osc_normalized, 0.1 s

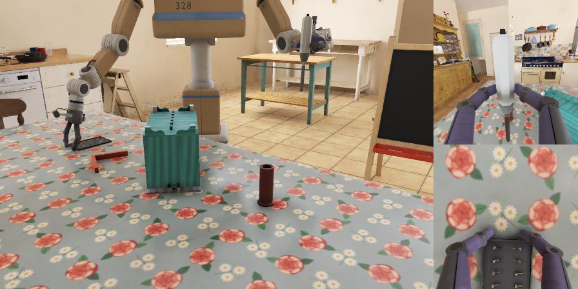R 413 -513 16, 20 -20 -96, -70 -72 0, 46, tips 0 -31 146, 0 32 146. L 603 363 409, 91 -42 1, -42 -91 0, 23, tips 0 20 145, 0 -19 146. Base. Camera 1772 92 494, -94 -1 -33, -1 100 -1

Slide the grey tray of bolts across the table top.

[-0.007, 0.005, -0.003, 0.000, 0.000, 0.000, 0.28, 0.000, 0.000, 0.000, 0.000, -0.007, 0.001, 0.002, -0.003, 0.000, 0.000, 0.000, 0.000, 0.88, 0.000, 0.000, 0.000, 0.000, 0.000, 0.000, 0.000, 0.000, 0.000]
